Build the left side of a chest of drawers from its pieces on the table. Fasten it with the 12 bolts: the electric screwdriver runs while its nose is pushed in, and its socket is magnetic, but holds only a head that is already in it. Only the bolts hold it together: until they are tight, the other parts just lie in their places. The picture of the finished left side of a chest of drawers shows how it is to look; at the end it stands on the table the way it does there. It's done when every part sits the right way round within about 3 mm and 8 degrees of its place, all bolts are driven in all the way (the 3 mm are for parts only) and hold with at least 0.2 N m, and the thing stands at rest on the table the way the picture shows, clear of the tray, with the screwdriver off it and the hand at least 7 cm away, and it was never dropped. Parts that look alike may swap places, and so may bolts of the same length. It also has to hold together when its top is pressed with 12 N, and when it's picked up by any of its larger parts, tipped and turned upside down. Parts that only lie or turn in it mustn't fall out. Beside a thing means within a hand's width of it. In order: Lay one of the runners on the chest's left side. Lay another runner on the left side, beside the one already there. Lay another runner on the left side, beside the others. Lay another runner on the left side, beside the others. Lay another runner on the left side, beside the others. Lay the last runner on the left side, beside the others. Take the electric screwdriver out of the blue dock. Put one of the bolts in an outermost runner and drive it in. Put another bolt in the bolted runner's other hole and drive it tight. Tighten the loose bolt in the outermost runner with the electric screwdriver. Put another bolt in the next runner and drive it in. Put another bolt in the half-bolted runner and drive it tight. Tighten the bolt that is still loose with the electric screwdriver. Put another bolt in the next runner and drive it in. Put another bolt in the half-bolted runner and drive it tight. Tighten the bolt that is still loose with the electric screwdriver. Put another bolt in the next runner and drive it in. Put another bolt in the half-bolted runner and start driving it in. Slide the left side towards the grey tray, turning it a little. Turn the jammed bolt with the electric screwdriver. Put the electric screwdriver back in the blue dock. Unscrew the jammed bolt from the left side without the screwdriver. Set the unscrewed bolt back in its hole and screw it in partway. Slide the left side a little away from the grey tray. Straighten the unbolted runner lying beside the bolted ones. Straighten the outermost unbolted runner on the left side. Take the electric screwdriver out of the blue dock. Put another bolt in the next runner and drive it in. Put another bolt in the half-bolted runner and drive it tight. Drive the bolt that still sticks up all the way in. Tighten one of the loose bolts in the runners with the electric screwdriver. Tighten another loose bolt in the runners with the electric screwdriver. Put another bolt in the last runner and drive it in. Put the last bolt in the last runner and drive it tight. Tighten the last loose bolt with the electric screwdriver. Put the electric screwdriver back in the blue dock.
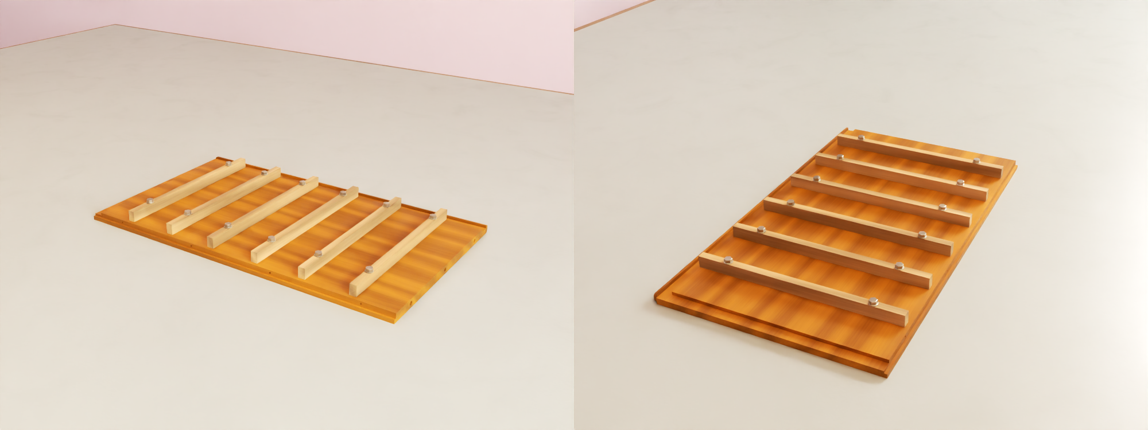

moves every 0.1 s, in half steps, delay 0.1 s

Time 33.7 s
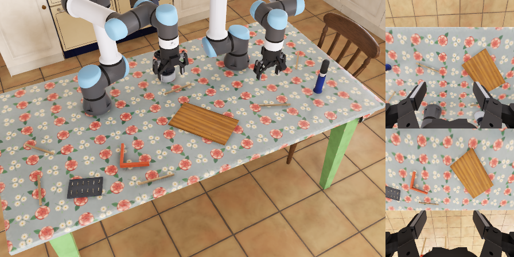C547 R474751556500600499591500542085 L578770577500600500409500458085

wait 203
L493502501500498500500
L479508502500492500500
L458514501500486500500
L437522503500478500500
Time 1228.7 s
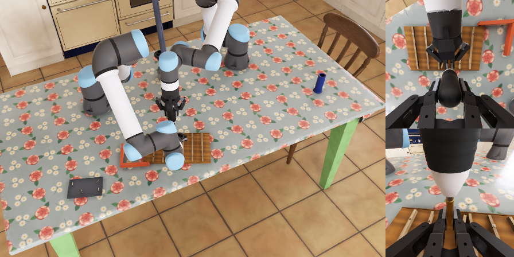C547 R471834554492541591600500508010 L471802554499600496400499500035

hold
hold
hold
hold
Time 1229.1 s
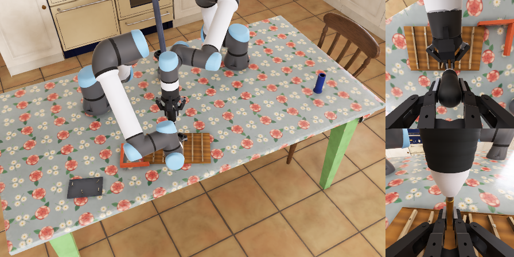C547 R471834554492541591600500508010 L471802554499600496400499500035

hold
hold
hold
hold
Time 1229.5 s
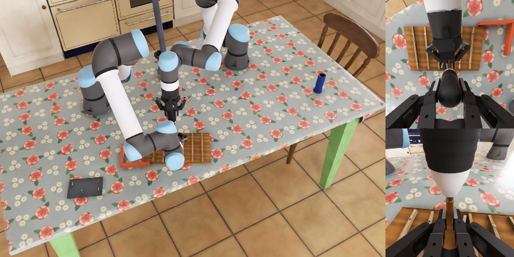C547 R471834554492541591600500508010 L471802554499600496400499500035

hold
hold
hold
hold
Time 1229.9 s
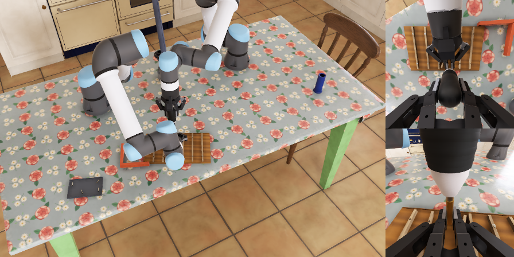C547 R471834554492541591600500508010 L471802554499600496400499500035

hold
hold
hold
hold
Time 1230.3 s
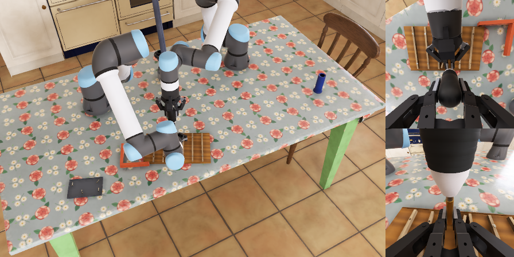C547 R471834554492541591600500508010 L471802554499600496400499500035

hold
hold
hold
hold
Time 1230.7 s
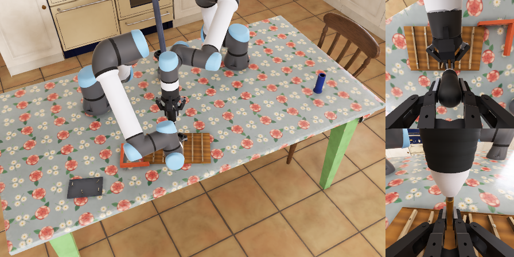C547 R471834554492541591600500508010 L471802554499600496400499500035

hold
hold
hold
hold
